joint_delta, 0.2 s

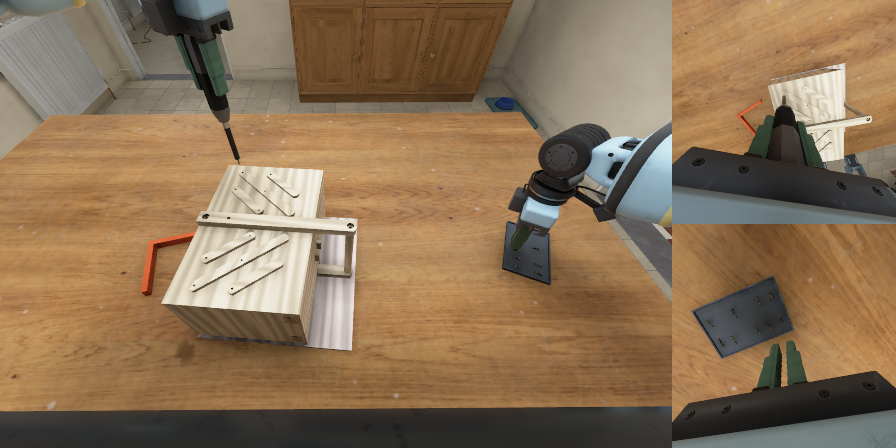R joints 110 55 -99 86 89 -82 -25, 521 -380 74, -12 -3 -99, -83 55 8, 9. L joints 131 21 -86 56 -83 106 7, 626 190 350, 0 0 -100, -50 -86 0, 29. Torso joints 412. Base. Camera 187 0 552, 62 0 -78, -1 -100 0

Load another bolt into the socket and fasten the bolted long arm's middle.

R483534504520471556427501 L501500500500500501500471
